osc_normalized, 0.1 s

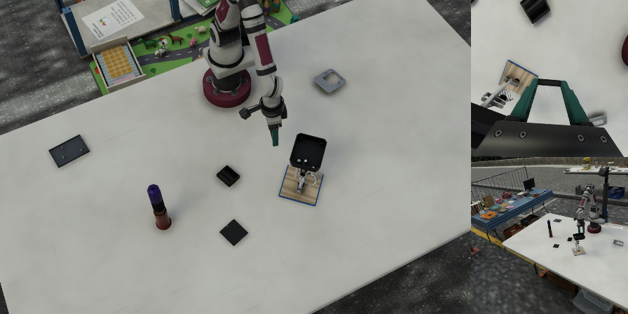R 318 7 135, 3 8 -100, -96 30 -1, 48. Camera 1059 -482 1519, -45 22 -87, 45 90 -1

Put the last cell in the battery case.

[-0.017, -0.130, -0.057, -0.011, 0.002, 0.175, 0.06]
